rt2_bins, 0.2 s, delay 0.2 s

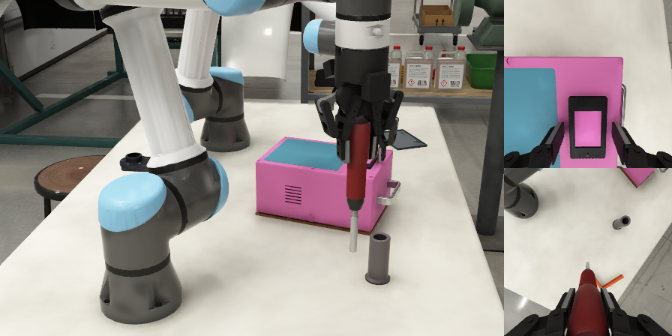R 439 -481 343, 0 0 -100, 87 49 0, 37. L 463 -16 155, 1 0 -100, 96 -27 1, 63. Camera 427 -1422 690, -14 91 -38, 99 15 -2

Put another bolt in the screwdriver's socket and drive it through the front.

0 128 128 128 128 128 128 173 128 128 144 128 128 128 187
